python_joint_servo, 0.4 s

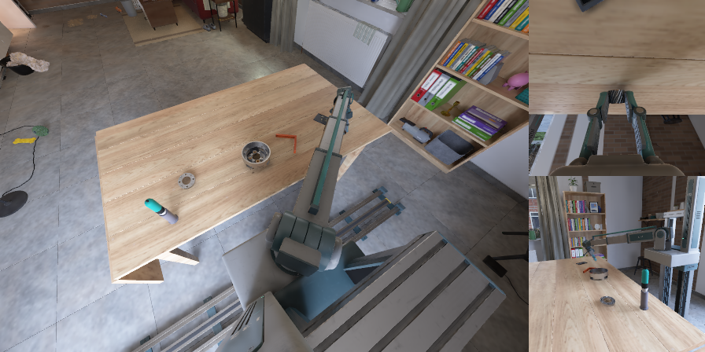R joints 53 82 227 211 -22 -96 -58, 483 -721 30, -44 -4 -90, 10 -99 0, 26. Torso joints 630. Base. Camera 14 136 844, 45 -26 -85, -50 -87 0
arm.servo_j([0.927, 1.430, 0.227, 0.211, -0.392, -1.672, -1.019])
arm.gripper.move(0.026)
torso.move(0.630)
base.move(0.000, 0.000, 0.000)

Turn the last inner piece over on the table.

arm.servo_j([0.865, 1.383, 0.248, 0.232, -0.663, -1.844, -0.993])
arm.gripper.move(0.015)
